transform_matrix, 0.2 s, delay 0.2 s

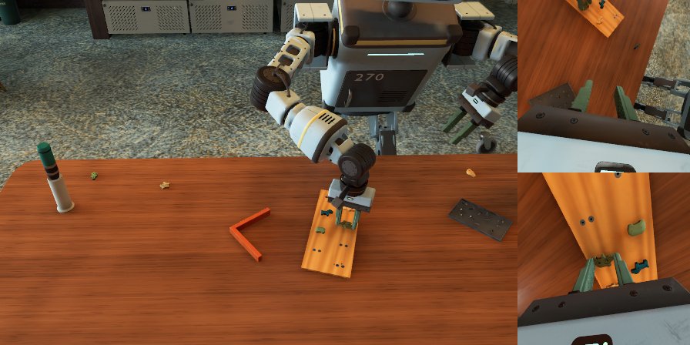R 590 -187 28, 0 0 -100, -39 -92 0, 34. L 447 102 215, 0 -50 -86, -98 -15 9, 40. Base. Camera 1445 -440 893, -78 1 -63, 2 100 0
right matrix: 0.920 -0.392 -0.002 0.590 -0.392 -0.920 -0.003 -0.187 -0.001 0.003 -1.000 0.028; gripper: 0.034
left matrix: 0.176 -0.984 0.002 0.447 -0.851 -0.153 -0.503 0.102 0.496 0.087 -0.864 0.215; gripper: 0.040
base: 0.000 0.000 0.000

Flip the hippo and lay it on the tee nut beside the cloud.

right matrix: 0.920 -0.392 0.006 0.589 -0.392 -0.920 -0.002 -0.186 0.007 0.000 -1.000 0.020; gripper: 0.026
